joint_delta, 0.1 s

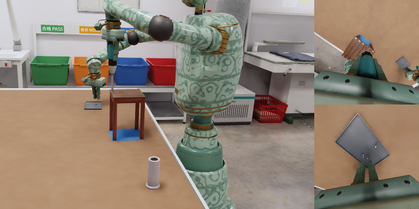R joints 87 37 -113 67 -114 82 -48, 539 -334 49, -9 -15 -99, 84 -54 0, 11. L joints 108 33 -84 94 -124 126 46, 491 145 358, -1 -1 -100, 46 -89 1, 34. Torso joints 330. Base. Camera 620 1620 588, -21 -94 -28, -98 21 5

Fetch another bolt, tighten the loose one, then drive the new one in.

R500500500501500500500500 L504501500500501503498466 B500500500
